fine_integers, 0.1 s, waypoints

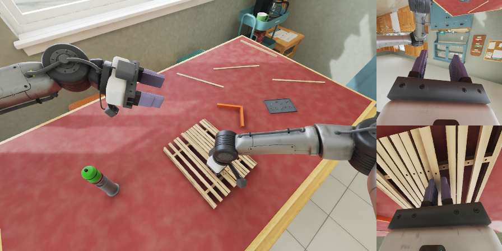R 465 -129 42, -1 0 -100, -62 78 1, 11. L 530 57 387, 6 -91 -40, 99 0 15, 50. Base. Head -2 54. Camera 233 -3 652, 59 -3 -81, -4 -100 0
46549,-12924,4204,10335,-29539,-43,1076,52977,5710,38679,15484,14041,-8516,5026,0,0,0,-430,9433

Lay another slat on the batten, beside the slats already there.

46547,-12875,3960,10404,-29597,18,0,52987,5714,38709,15482,14039,-8512,5026,-22,-16,-4,-401,9433
